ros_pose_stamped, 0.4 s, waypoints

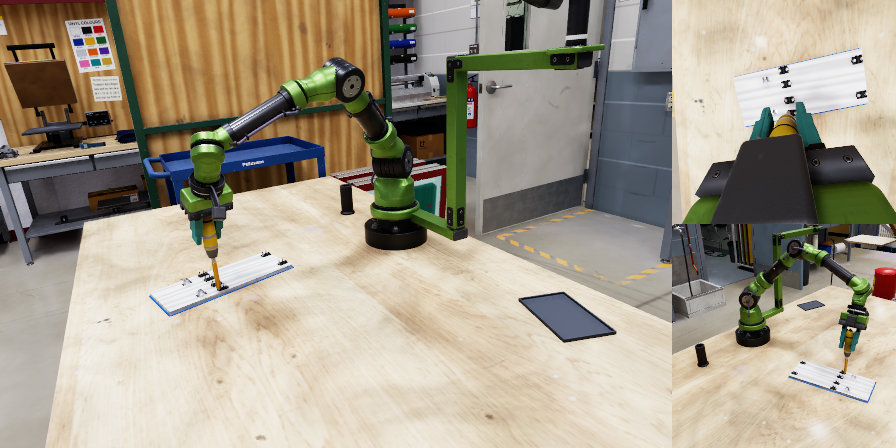R 500 34 142, 8 -43 -90, -98 -22 1, 34. Camera 621 1013 473, -38 -86 -33, -90 43 -8
pose: {position: {x: 0.5002, y: 0.0342, z: 0.1416}, orientation: {x: 0.761, y: -0.608, z: 0.173, w: 0.147}}
gripper: {position: 0.0337}

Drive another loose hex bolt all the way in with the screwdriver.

pose: {position: {x: 0.5007, y: 0.0332, z: 0.1407}, orientation: {x: 0.762, y: -0.609, z: 0.168, w: 0.143}}
gripper: {position: 0.0000}
